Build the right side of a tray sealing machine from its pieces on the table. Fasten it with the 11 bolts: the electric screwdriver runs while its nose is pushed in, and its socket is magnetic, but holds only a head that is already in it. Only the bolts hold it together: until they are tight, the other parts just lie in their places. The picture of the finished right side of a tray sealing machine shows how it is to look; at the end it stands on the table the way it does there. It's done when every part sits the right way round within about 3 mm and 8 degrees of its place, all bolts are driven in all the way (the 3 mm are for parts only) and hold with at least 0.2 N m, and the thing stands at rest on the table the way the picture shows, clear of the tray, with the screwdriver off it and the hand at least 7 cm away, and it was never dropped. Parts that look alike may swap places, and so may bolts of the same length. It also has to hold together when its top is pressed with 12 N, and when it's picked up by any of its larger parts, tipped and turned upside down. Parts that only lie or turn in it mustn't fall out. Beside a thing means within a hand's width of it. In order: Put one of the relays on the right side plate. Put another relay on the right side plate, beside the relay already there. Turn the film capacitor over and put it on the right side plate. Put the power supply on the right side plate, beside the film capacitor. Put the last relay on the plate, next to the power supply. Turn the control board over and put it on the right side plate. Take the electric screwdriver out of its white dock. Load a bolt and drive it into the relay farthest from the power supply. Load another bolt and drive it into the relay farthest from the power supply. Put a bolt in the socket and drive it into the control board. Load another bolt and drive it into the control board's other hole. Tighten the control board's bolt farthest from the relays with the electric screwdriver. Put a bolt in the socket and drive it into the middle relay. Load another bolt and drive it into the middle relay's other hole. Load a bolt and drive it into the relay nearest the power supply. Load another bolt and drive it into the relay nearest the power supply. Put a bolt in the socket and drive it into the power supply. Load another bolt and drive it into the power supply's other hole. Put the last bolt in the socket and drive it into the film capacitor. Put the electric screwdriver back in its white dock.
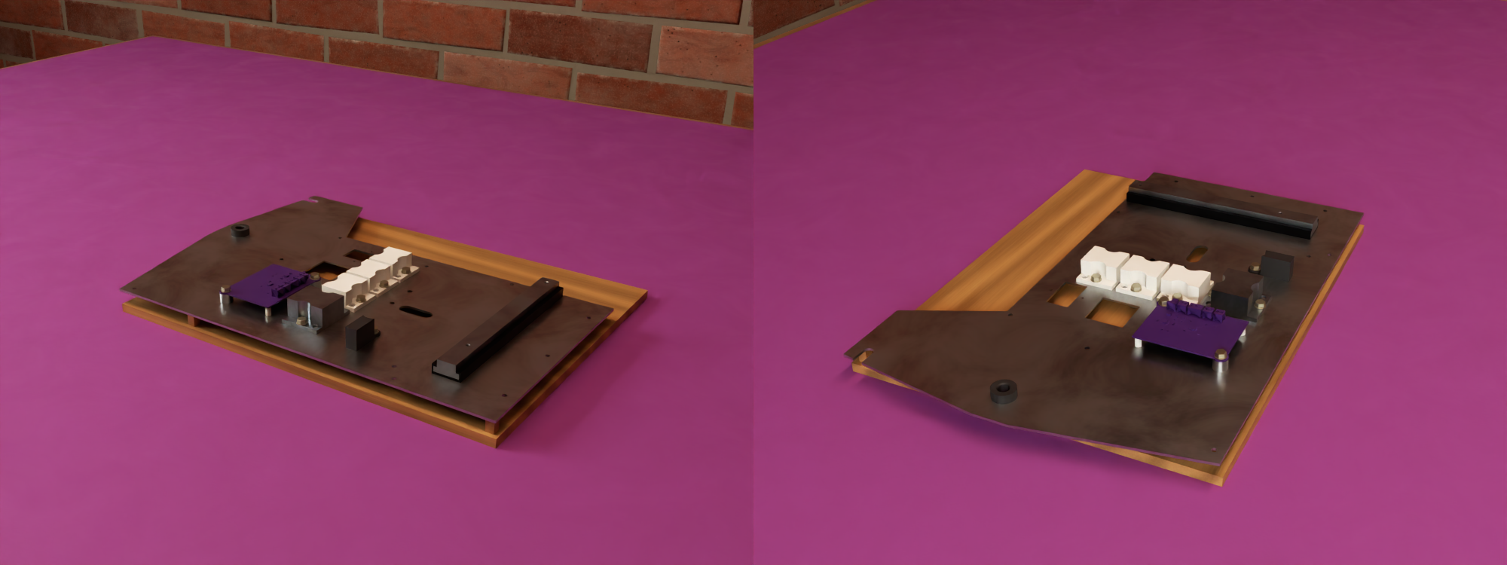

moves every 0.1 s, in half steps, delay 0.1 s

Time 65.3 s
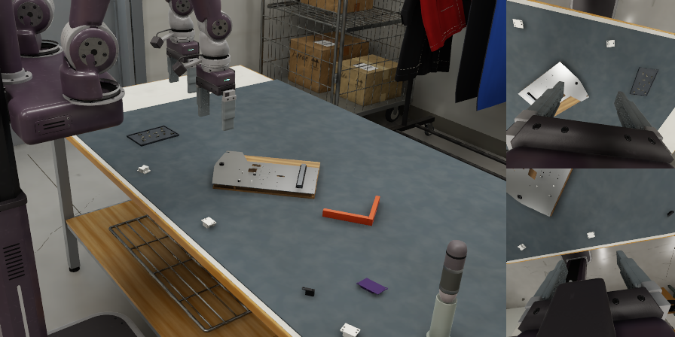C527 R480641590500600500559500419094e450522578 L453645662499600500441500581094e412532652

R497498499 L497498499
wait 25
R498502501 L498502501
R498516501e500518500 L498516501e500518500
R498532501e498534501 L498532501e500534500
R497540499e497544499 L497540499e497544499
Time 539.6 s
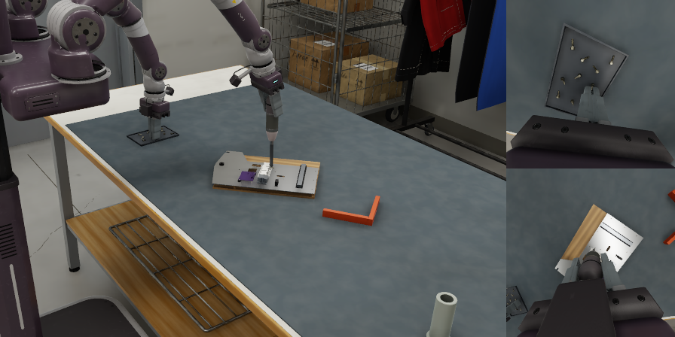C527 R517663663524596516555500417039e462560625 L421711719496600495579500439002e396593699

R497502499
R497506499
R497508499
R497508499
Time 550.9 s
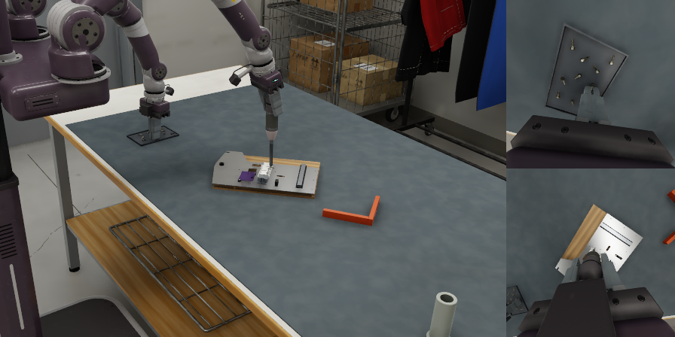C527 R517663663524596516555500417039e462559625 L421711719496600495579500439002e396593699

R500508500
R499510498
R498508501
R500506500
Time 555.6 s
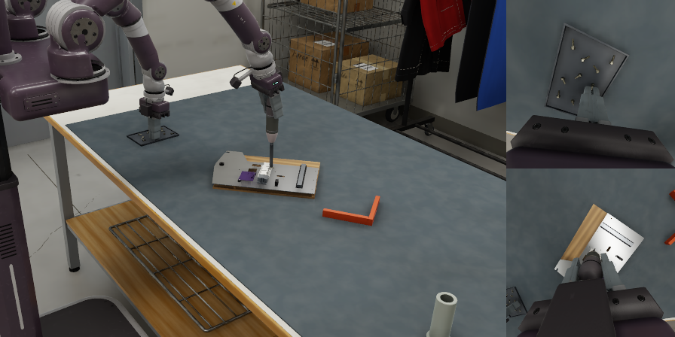C527 R518664663524596517555500417039e462562625 L421711719496600495579500439002e396593699

hold
R497508497
hold
hold
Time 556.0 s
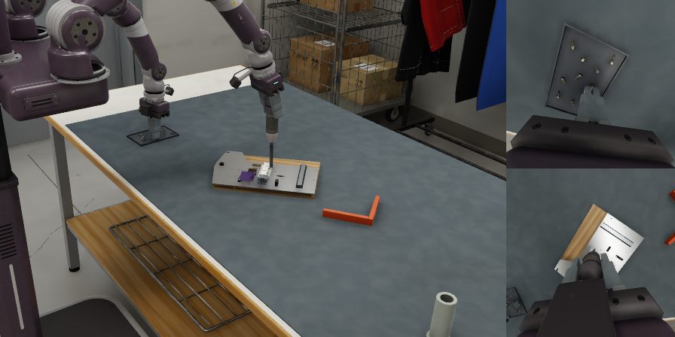C527 R518664663525596516555500417039e462562625 L421711719496600495579500439002e396593699

hold
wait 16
R498506496
R498498496
R498492496
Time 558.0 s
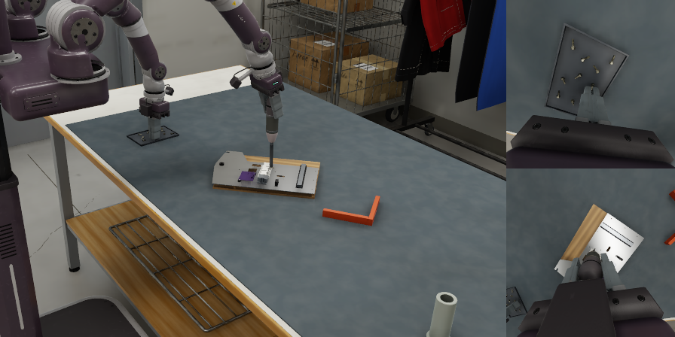C527 R518664663524596517556500417039e462561625 L421711719496600495579500439002e396593699

R497490497
R497492499
R497492499
hold
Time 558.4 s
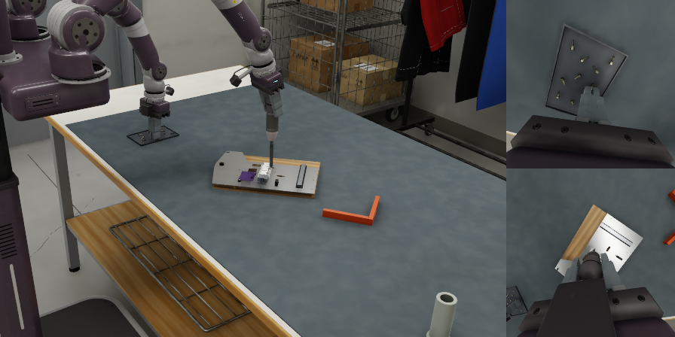C527 R518663663524596516555500417039e462560625 L421711719496600495579500439002e396593699

hold
hold
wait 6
R500502500
R500506500
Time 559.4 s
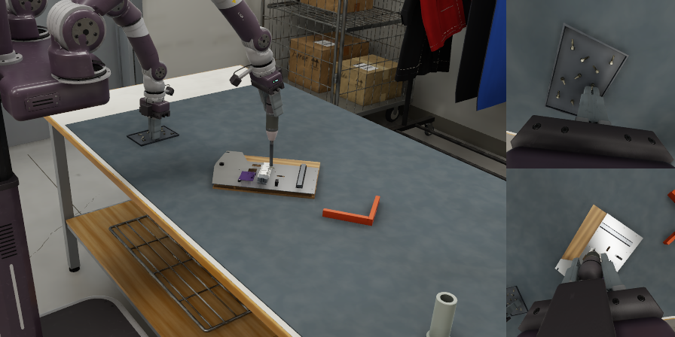C527 R518663663524596517555500417039e462560625 L421711719496600495579500439002e396593699

R497508499
R497512499
R498508501
hold
